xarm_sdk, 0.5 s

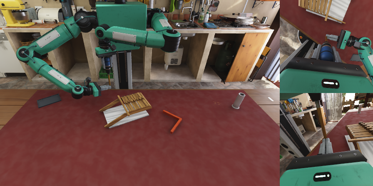R 312 -155 112, -29 94 -16, 96 29 -1, 2. L 310 -145 275, 0 -1 -100, 29 -96 1, 36. Base. Camera 1194 -165 700, -77 21 -60, 25 97 1
right.set_servo_cartesian([311.6, -155.0, 112.4, -178.1, -80.7, 105.3])
right.set_gripper_position(12)
left.set_servo_cartesian([309.9, -144.8, 274.6, 179.6, 0.4, 16.6])
left.set_gripper_position(281)
base.move(0.0, 0.0, 0.0)

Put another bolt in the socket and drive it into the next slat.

right.set_servo_cartesian([311.7, -154.8, 114.6, -178.4, -81.2, 105.6])
right.set_gripper_position(0)
left.set_servo_cartesian([309.6, -145.6, 270.4, 179.7, 0.4, 16.7])
left.set_gripper_position(203)
